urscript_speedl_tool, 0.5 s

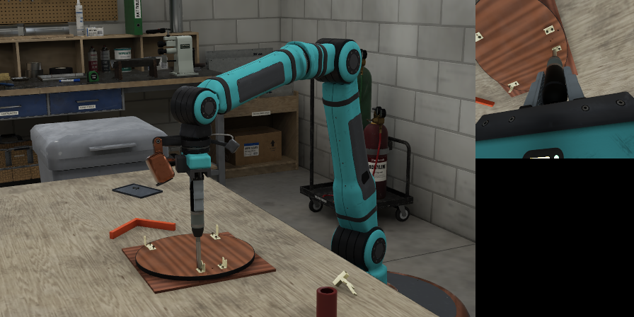R -101 464 1534, -1 100 -1, 24 0 -97, 31. Camera 644, 0 23 97, 100 2 0

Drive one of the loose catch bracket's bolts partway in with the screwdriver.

speedl(in_tool([0.002, -0.001, 0.006, 0.00, 0.00, 0.00]), a=5)
rq_move(255)
